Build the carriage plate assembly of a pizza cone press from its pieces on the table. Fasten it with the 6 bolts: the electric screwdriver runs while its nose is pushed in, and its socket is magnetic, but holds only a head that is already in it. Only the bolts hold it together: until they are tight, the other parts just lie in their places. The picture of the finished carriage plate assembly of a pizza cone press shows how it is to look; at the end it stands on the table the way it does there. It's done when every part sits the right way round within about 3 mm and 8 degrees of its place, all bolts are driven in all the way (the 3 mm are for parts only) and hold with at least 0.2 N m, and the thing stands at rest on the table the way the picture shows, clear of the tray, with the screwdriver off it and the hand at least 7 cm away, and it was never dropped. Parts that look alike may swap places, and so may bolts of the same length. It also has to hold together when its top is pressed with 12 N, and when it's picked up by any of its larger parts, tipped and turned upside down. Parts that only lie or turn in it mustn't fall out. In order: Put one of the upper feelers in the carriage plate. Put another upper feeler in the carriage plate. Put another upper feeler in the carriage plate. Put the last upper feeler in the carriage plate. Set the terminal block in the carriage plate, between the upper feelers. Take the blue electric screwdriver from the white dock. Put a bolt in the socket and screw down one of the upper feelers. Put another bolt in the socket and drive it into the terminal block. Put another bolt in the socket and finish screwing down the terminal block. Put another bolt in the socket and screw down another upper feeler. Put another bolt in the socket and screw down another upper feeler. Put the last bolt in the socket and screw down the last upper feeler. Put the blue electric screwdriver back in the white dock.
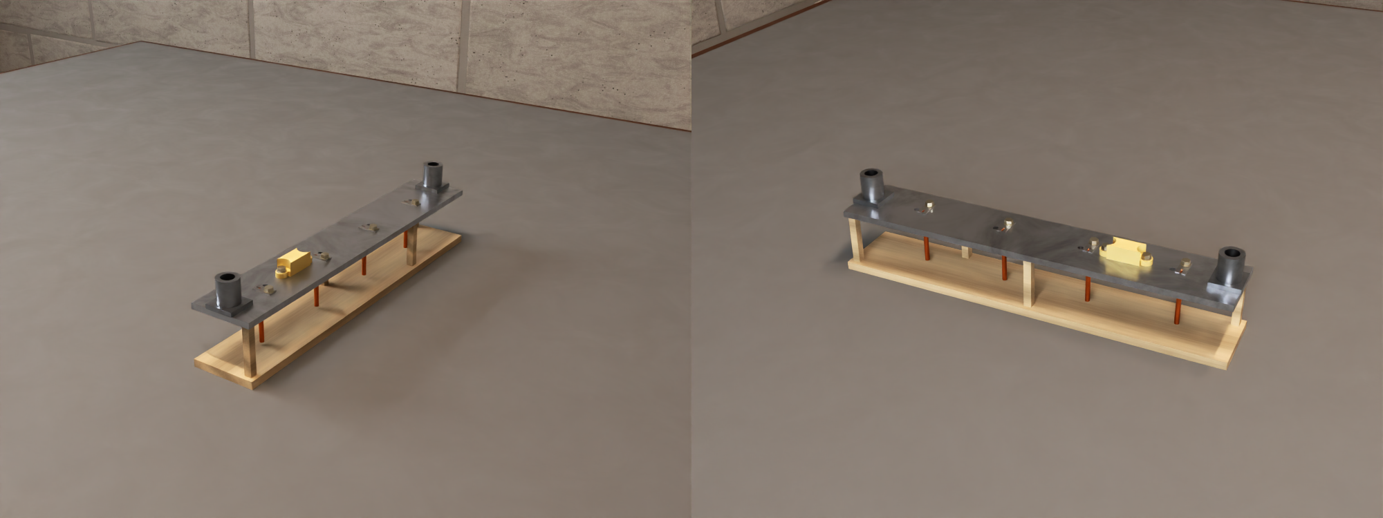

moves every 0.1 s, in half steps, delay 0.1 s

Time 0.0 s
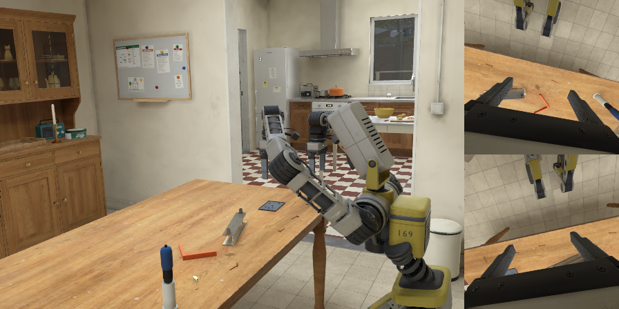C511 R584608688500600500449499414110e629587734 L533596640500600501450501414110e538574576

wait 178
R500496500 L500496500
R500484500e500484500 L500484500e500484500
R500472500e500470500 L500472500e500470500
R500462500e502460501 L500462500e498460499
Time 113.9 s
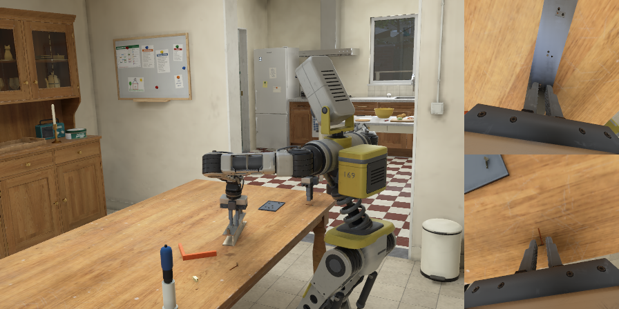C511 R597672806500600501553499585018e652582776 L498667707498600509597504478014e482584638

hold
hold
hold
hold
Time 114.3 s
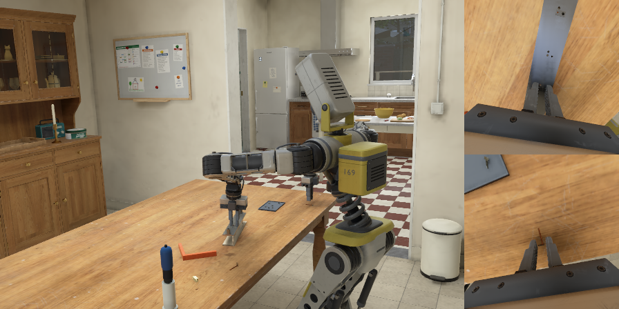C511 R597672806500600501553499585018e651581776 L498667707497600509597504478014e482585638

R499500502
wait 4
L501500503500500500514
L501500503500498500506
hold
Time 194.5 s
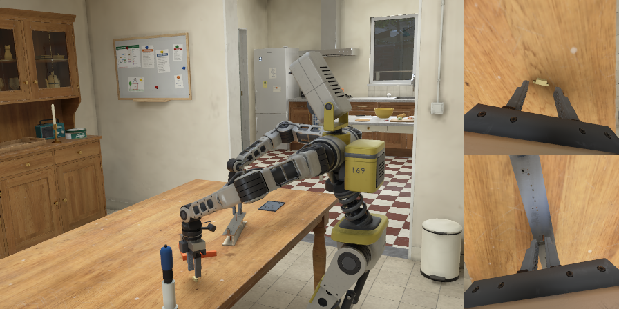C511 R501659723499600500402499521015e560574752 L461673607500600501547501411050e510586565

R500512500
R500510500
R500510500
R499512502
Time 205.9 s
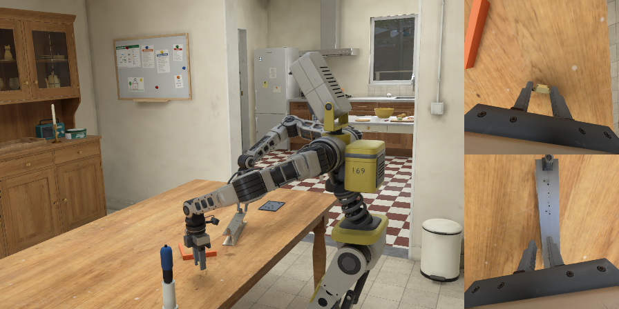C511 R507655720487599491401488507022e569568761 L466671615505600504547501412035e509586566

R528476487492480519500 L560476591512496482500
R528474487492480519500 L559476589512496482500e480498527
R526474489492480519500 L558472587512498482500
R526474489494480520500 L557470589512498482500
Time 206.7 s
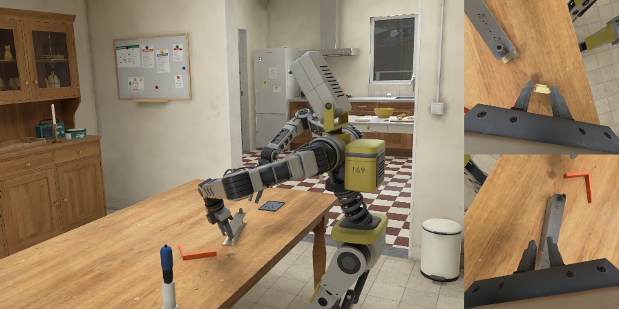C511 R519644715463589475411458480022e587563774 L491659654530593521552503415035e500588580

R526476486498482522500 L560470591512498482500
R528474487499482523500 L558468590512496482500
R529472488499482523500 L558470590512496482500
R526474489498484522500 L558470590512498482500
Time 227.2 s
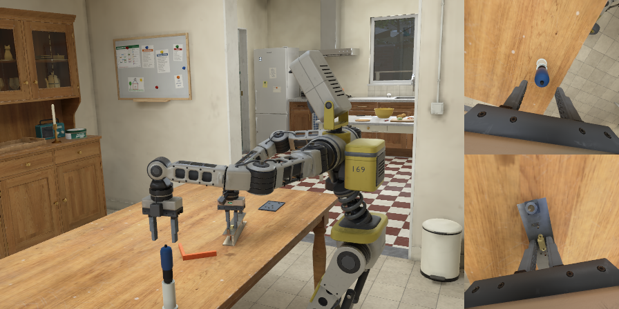C511 R495667701499600501402499522018e552582734 L445624563500600500594500465056e517578558

hold
R500498500
R500494500
R500480500
R500468500
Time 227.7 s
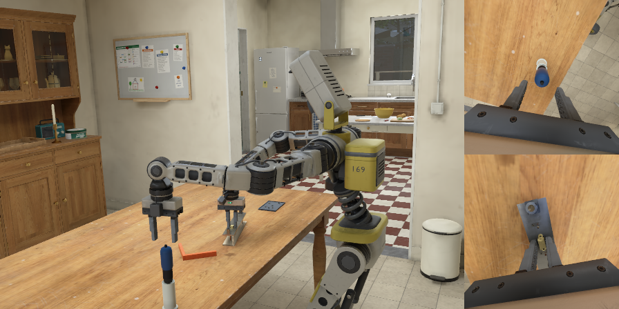C511 R495666701499600501402499522018e552582734 L445624563500600500594500465056e517578558

R500468500
R500476500
R500488500
hold
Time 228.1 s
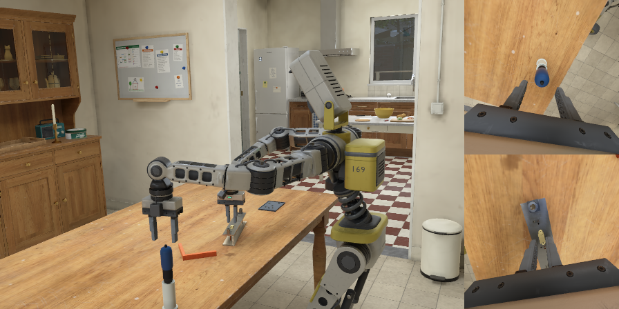C511 R495660701499600501402499522018e552578736 L445624563500600500594500465056e517578558

hold
hold
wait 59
L501510503
L502522504
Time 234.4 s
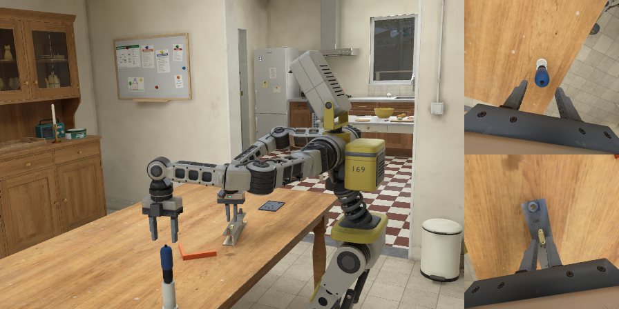C511 R495660701499600501402499522018e552578736 L445624563500600500594500465056e517578558

L501542503
L501560503
L501572503
L502574501
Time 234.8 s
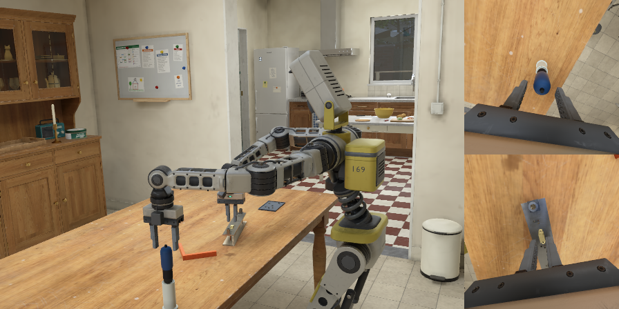C511 R495660701499600501402499522018e552578736 L446633564500600500594500465056e517579558

L500564500
L500550500
L500530500
L500514500
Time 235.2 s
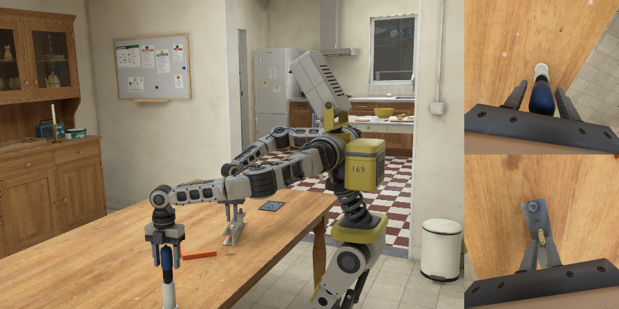C511 R495660701499600501402499522018e552578736 L446647564500600500594500465056e517581558

L500506500
hold
hold
L500498500500500500460
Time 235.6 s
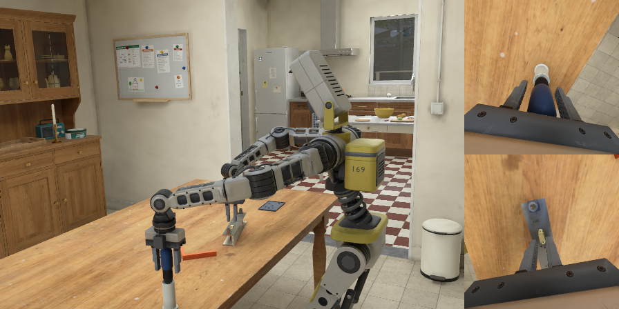C511 R495660701499600501402499522018e552578736 L446649564500600500594500465056e516582559

L500498500500500500460
L500500500500500500460
L500500500500500500490
L500500500500500500490
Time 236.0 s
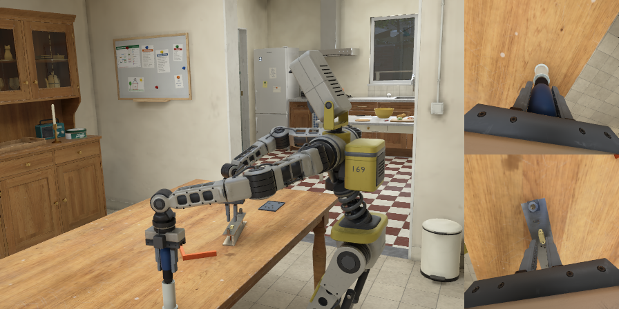C511 R495660701499600501402499522018e552578736 L446649564500600500594500465037e516581559

L500500500500500500490
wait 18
R502500501500500500492
R506496509500498500500 L500496500
R510490521500496500500 L500488500
R517482540500494500500 L500472500
R526474555500492500500 L502456501
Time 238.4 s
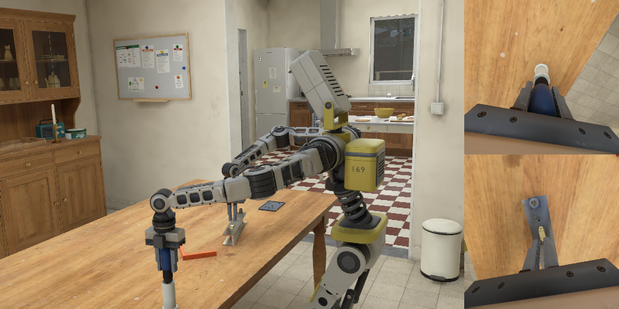C511 R496659702499600501402499521010e553576738 L446649564500600500594500465037e517581558

R534468572500492500500 L502434501
R541468584500490500500 L502418501
R544472590498488499500 L502410504
R546480594499488497500 L502410511
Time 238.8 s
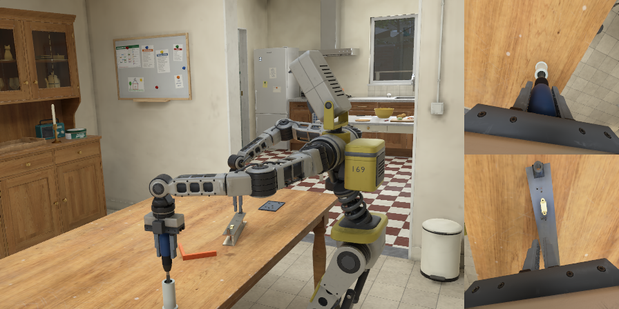C511 R504653718499600501401498514010e561570752 L446635564500600500594500465037e518579557

R547486597501488498500e560480562 L508422529501500498500
R548494598500486500500 L513438546502500497500
R546498594500486500500 L521460571503500495500
R546502591499488497500 L526478588504500493500
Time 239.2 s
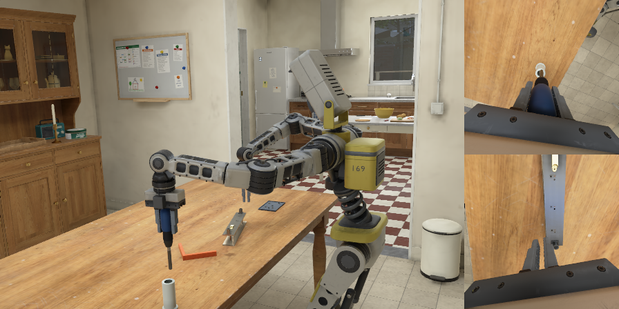C511 R513649736499600501400499506010e575566766 L447620568500600500594500465037e517577558

R545502593499488497500 L529490599504500493500
R545500596500488500500 L531494603506500494500
R545498596500488500500e563498531 L532494604507500493500
R545498593500488500500 L532494604505500492500
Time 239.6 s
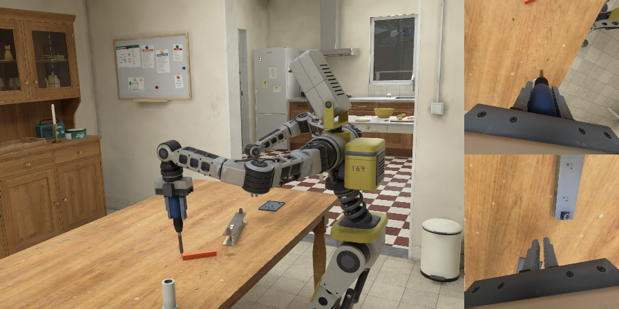C511 R524649759499600500400499495010e589567776 L454616590505600504594497465037e515577560

R543500595500486500500 L532492604505500492500e474498526
R545504596500486500500 L531490606505500492500
R546512591500488500500 L531490606506500494500
R544520590500488500500 L531492606506500494500
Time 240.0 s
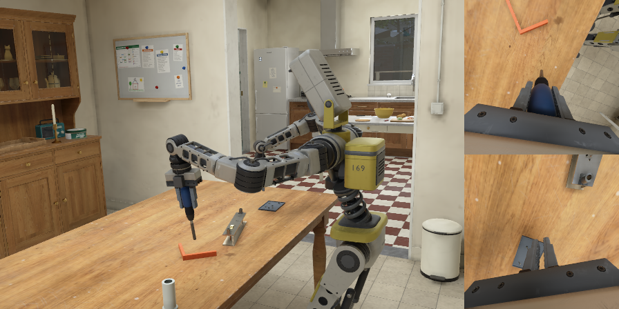C511 R534649779499600500401499485010e601568781 L461614613511599508593493465037e509577566

R543526592500488500500 L530492605505500492500e466498545
R541532588500488500500 L531492606505500492500
R535538575500490500500 L531492606506500494500
R530542557501492498500 L532494604506500494500
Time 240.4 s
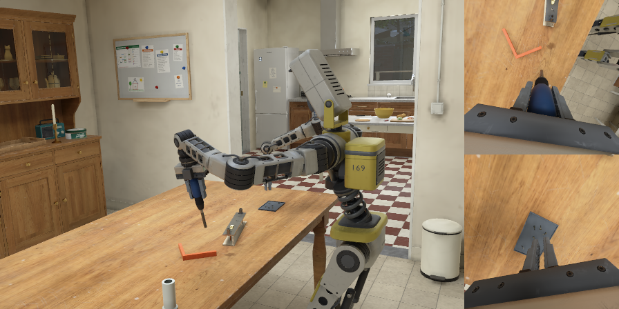C511 R543655799499600499403499476010e608573783 L468613636516598511593489465037e502578576

R519544536 L532492604505500492500
R510540518502498501500 L531492603505500492500e473496568
R503530507 L529492602506500494500
R502520501 L531492599506500494500
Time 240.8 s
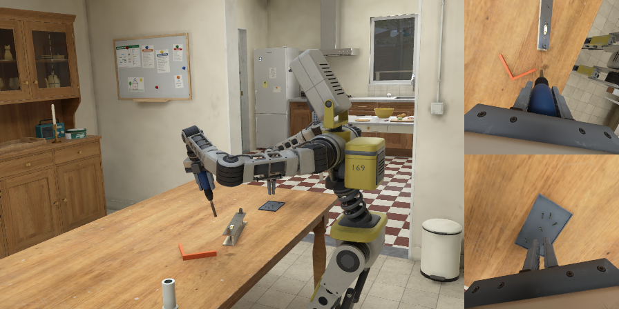C511 R548664808500600500404500472010e608578783 L475612659521597515592485464037e495578590

R501512498 L529494588504500493500
L523492575503500495500
L518494550504500498500
L510496528
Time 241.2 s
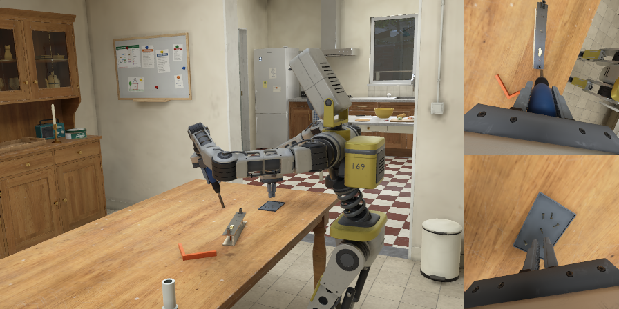C511 R548667808500600500404500472010e607579783 L481611678525595518591482464037e492578605

L505496510501500498500
hold
L500498500
hold
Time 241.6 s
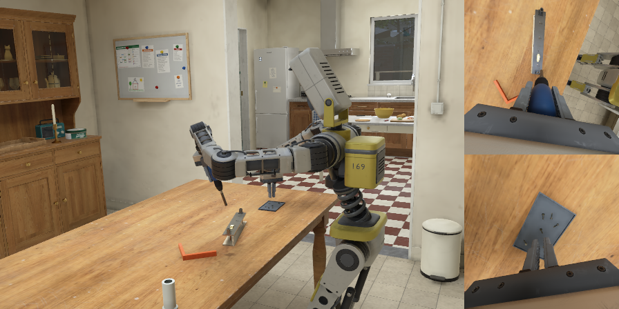C511 R548667808500600500404500472010e607579783 L482610682526595519591482463037e491578607

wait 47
R500502500
R500506500500498500500
R498514499500494500500
R498524499500490500500
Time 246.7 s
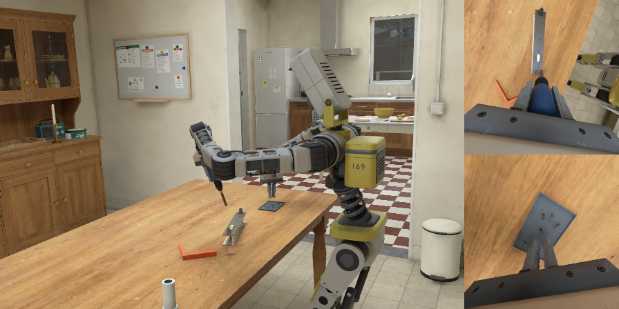C511 R548668808499600500404500471010e607579783 L482610682526595519591482463037e491578607

R497532498500488500500
R497534498500488500500
R498532499500490500500
R500526500500494500500
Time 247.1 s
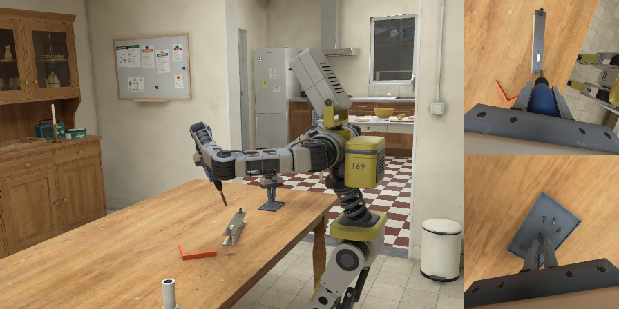C511 R548674807500600500407500463010e604583782 L482610682526595519591482463037e491578607

R500518500
R502512501
R500506500
R500504500
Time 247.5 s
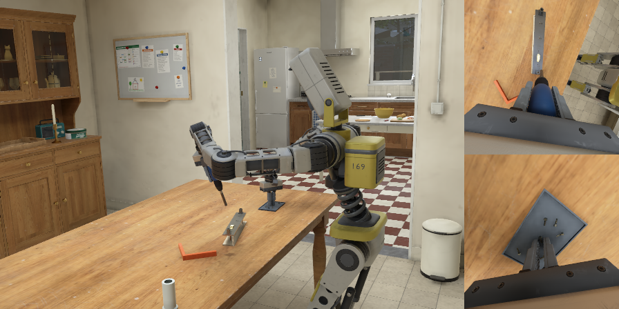C511 R548678808500600500408500462010e603585781 L482610682526595519591482463037e491578607

hold
hold
R500500500500500500491
hold
hold
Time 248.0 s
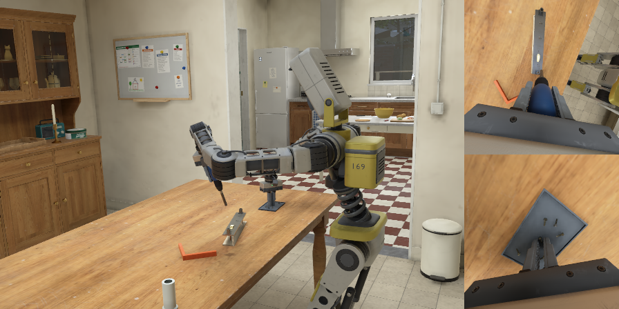C511 R547678807500600500408500462006e603586781 L482610682526595519591482463037e491578607

hold
hold
hold
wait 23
R500494500 L507500507502500501500
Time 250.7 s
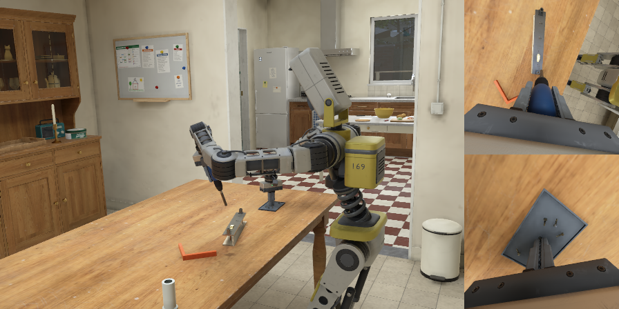C511 R547678807500600500408500461002e603586781 L482610682526595519591482463037e491578607

R500486500 L517502518501500503500
R497476493497502501500 L534506536500500507500
R493466481493504503500 L547510552501500510500
R485464461487510506500 L559510567501498513500
